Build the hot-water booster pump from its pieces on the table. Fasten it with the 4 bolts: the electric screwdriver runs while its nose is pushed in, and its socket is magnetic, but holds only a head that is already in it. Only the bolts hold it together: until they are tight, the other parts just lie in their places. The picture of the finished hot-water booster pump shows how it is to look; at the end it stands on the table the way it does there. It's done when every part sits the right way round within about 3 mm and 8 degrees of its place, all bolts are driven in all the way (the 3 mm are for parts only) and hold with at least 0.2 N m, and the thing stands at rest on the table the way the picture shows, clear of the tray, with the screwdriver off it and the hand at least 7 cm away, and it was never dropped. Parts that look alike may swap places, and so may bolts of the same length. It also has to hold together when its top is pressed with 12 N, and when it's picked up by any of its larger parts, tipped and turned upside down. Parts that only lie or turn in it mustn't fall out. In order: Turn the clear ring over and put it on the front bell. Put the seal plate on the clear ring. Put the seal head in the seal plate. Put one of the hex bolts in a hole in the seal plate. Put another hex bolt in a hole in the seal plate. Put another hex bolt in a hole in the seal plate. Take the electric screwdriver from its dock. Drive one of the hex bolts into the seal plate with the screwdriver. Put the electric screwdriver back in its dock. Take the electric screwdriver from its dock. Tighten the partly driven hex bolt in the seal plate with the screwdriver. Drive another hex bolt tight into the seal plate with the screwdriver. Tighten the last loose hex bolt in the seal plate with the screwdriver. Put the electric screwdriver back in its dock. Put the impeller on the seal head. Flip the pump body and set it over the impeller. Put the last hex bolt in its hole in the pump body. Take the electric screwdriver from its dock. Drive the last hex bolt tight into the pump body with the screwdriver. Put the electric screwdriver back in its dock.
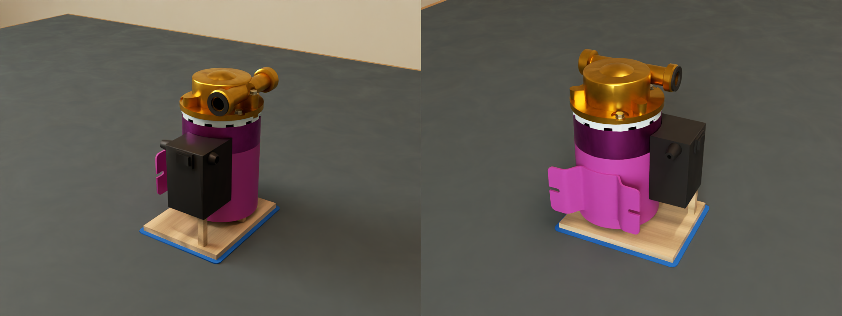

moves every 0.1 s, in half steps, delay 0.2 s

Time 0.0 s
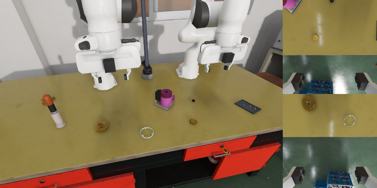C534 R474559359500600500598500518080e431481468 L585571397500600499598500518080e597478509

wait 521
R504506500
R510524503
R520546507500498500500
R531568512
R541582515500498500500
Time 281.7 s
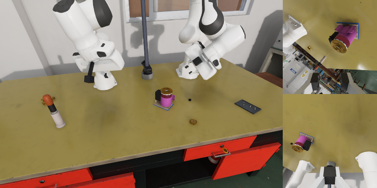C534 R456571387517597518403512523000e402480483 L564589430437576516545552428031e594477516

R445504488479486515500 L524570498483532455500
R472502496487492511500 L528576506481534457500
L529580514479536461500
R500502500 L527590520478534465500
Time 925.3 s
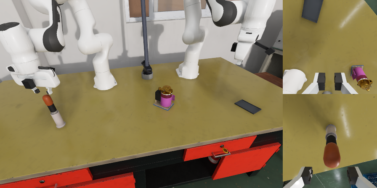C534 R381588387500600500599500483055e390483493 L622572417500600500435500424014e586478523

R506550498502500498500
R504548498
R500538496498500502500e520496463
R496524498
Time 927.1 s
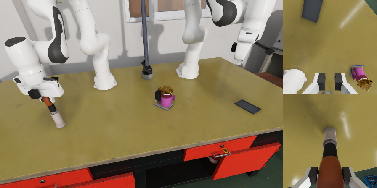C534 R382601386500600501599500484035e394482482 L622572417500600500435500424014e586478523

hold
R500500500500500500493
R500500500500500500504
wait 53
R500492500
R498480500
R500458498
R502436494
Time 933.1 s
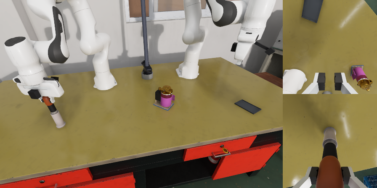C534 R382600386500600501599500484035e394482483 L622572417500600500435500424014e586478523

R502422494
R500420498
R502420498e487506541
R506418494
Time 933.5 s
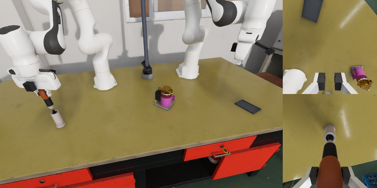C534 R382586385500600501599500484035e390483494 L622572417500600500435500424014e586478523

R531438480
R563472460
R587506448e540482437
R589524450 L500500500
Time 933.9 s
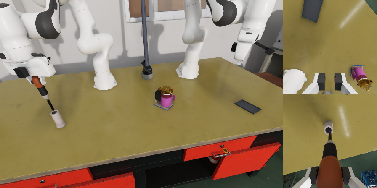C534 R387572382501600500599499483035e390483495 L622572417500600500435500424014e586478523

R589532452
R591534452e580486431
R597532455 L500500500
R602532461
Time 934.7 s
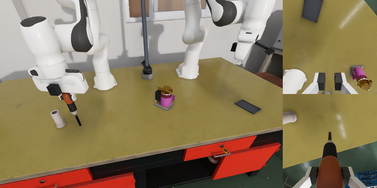C534 R428584364500600501599500483034e432481469 L622572417500600500435500424014e586478523

R609494505e524504506
R605486515
R602478527e485492517
R601468537
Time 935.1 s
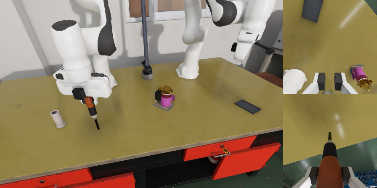C534 R450586363500600501599500483034e440482470 L622572417500600500435500424014e586478523

R595462544
R590460550
R582460557
R576462561e444496506
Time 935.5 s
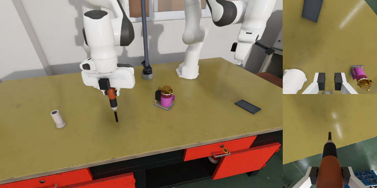C534 R472579371500600500599501483034e431479473 L622572417500600500435500424014e586478523

R576464561
R580462561
R580460563 L500500500
R581460567
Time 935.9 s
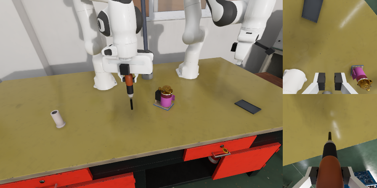C534 R489571384500600500599500483034e421479475 L622572417500600500435500424014e586478523

R579460567
R581462567e515498511
R581464567
R577470569
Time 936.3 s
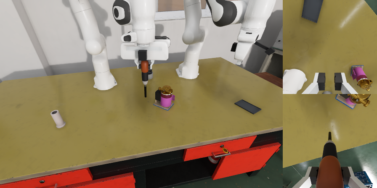C534 R506563399500600500599500483034e421478476 L622572417500600500435500424014e586478523

R573484567
R570502563
R553520545
R528530522
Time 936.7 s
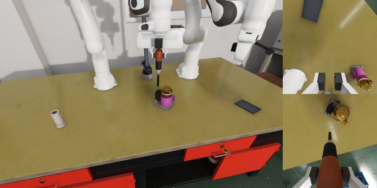C534 R523558413500600501599500483034e427478478 L622572417500600500435500424014e586478523

R506526506
R500512498
hold
hold
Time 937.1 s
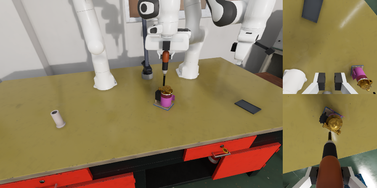C534 R529563418500600501599500484034e431478479 L622572417500600500435500424014e586478523

R500498500
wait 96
R500500500
R500508500498500500500
R500522500496500500500
R502530502
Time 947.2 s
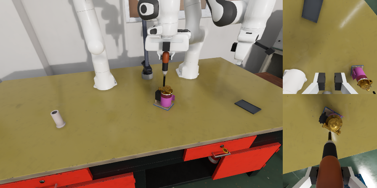C534 R529564418500600501599500484034e431478479 L622572417500600500435500424014e586478523

R502522502498500498500
hold
hold
hold
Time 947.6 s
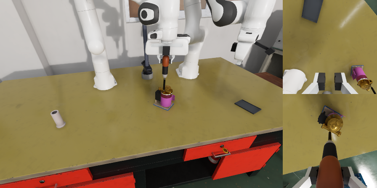C534 R529569418500600498599499483034e432478479 L622572417500600500435500424014e586478523

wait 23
R500500500
R500506500
R500512500
R500516500
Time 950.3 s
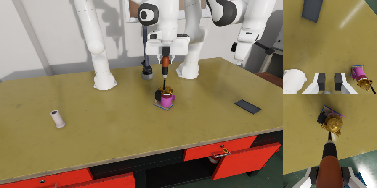C534 R529569418501600498599499483034e432478479 L622572417500600500435500424014e586478523

hold
R498510500
R498510500498500500500
hold
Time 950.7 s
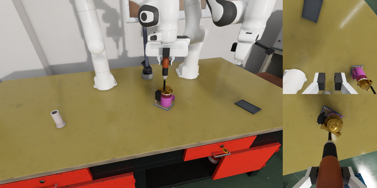C534 R529571418501600499599499484034e433479479 L622572417500600500435500424014e586478523

R498510500
hold
R498510500
hold
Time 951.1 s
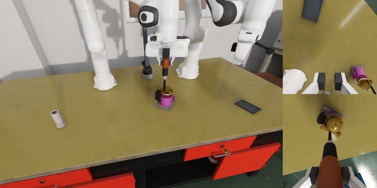C534 R529571418501600498599499484034e433479479 L622572417500600500435500424014e586478523

R498510500
hold
R498510500
hold
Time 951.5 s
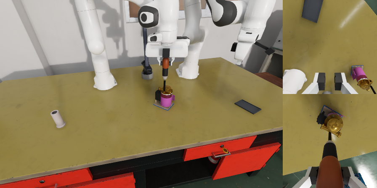C534 R529571418501600498599499484034e434479479 L622572417500600500435500424014e586478523

R498512500
hold
hold
hold
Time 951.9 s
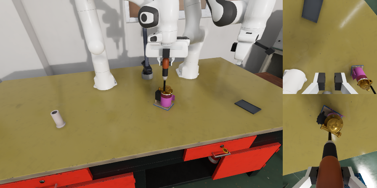C534 R529571418501600499599499484034e434479479 L622572417500600500435500424014e586478523

hold
hold
hold
hold
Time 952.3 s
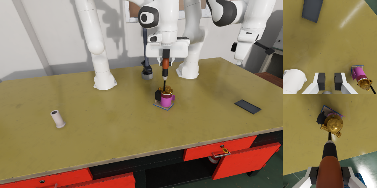C534 R529571418501600498599499484034e434479479 L622572417500600500435500424014e586478523

R498512500
hold
hold
hold
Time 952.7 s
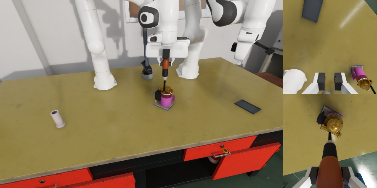C534 R529572418500600499599499484034e434479479 L622572417500600500435500424014e586478523

hold
hold
hold
R498512500
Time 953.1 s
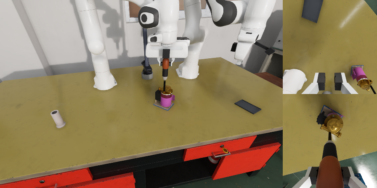C534 R529572418501600499599499484034e434479479 L622572417500600500435500424014e586478523

hold
hold
hold
hold
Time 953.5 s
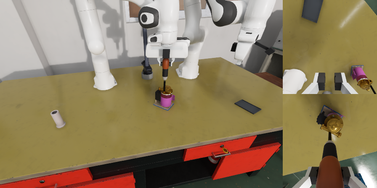C534 R529572418500600499599499484034e434479479 L622572417500600500435500424014e586478523

hold
hold
R498512500
hold
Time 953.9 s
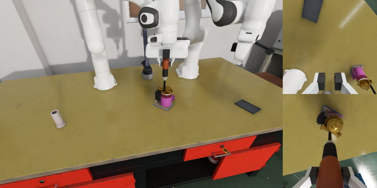C534 R529572418500600499599499484034e434479479 L622572417500600500435500424014e586478523

hold
hold
hold
hold
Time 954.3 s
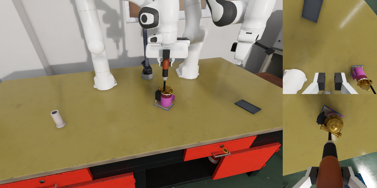C534 R529572418500600499599499484034e435479479 L622572417500600500435500424014e586478523

hold
hold
hold
hold
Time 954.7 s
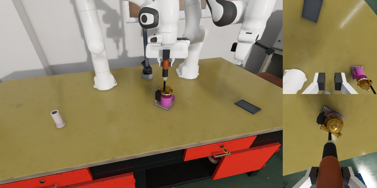C534 R529572418500600499599499484034e435479479 L622572417500600500435500424014e586478523

R498510500
R498512500
hold
R498510500
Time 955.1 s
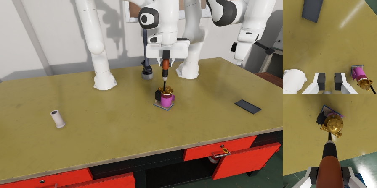C534 R529572418500600499599499484034e435479479 L622572417500600500435500424014e586478523

hold
hold
hold
hold
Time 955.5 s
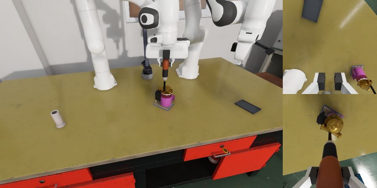C534 R529573418500600499599499484034e435479479 L622572417500600500435500424014e586478523

R498512500
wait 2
R496510502
hold
R498510500
